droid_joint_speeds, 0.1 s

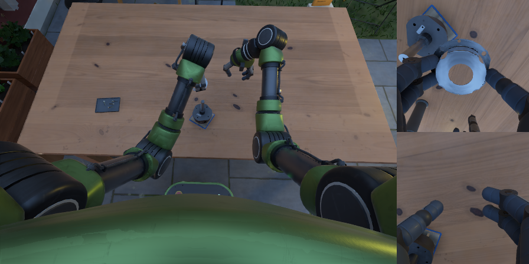R joints -1 23 91 39 -100 105, 627 -150 142, 13 -2 -99, -9 -100 0, 45, tips 0 -32 145, 12 30 147, -12 31 147. L joints -27 19 106 -23 -91 -145, 560 18 184, 0 -6 -100, 97 25 -1, 52, tips 0 34 145, 12 -35 146, -12 -36 146. Torso joints 606. Base. Camera 90 1 825, 36 1 -93, 3 -100 0

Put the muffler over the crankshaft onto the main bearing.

[0.00, 0.00, 0.00, 0.00, 0.00, 0.00, 0.64, 0.000, 0.000, 0.000, 0.000, 0.000, 0.000, 0.000, 0.000, 0.000, -0.06, 0.01, 0.01, -0.05, 0.03, -0.10, 0.70, 0.000, 0.000, 0.000, 0.000, 0.000, 0.000, 0.000, 0.000, 0.000, 0.000, 0.000, 0.000, 0.00]
